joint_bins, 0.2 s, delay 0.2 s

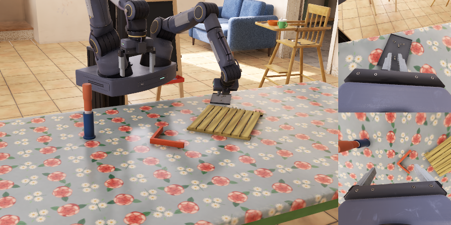R joints 16 14 2 93 -21 69 13, 433 -372 1022, 0 0 -100, 34 94 0, 110. L joints -18 74 -14 69 -28 90 -17, 451 186 811, -53 55 -64, 72 70 0, 16. Torso joints 508. Base. Camera 1514 -1470 1446, -60 72 -36, 76 65 2

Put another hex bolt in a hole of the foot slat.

128 128 128 128 128 128 128 255 128 132 127 127 126 127 127 37 128 128 128 128
